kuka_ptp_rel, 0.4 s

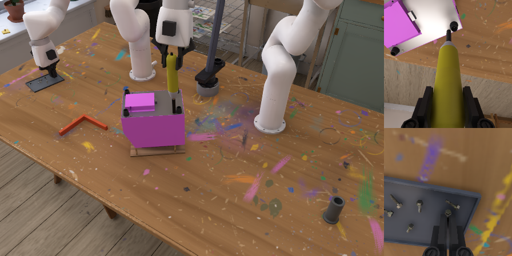R joints -67 15 12 135 0 35 36, 314 -663 31, 0 10 -99, -100 2 0, 2. L joints 51 -21 -8 114 -16 78 -120, 400 104 390, 26 6 -96, -26 97 -1, 33. Camera 1132 648 928, -63 -41 -66, -55 84 1

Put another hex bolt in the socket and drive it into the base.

R: PTP_REL {A1 0.10, A2 0.46, A3 -0.11, A4 0.07, A5 -0.11, A6 -0.52, A7 0.06}
R: GRIP(0.0)
L: PTP_REL {A1 0.03, A2 -0.04, A3 0.08, A4 0.16, A5 0.00, A6 -0.09, A7 0.13}
L: GRIP(0.0)
